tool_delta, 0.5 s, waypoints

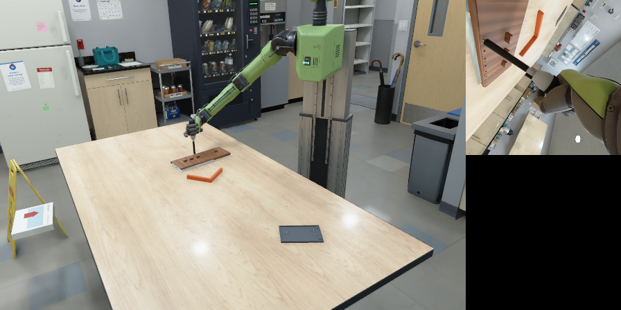R -294 616 1755, -85 5 -53, 53 4 -85, 0, tips 35 64 102, 20 38 67, 6 37 67, -10 35 60. Base. Camera 778, -2 40 92, 100 4 0

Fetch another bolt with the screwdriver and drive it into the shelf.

R500497500501500501500t500501499i501507491m500510492r499510492 B500500500
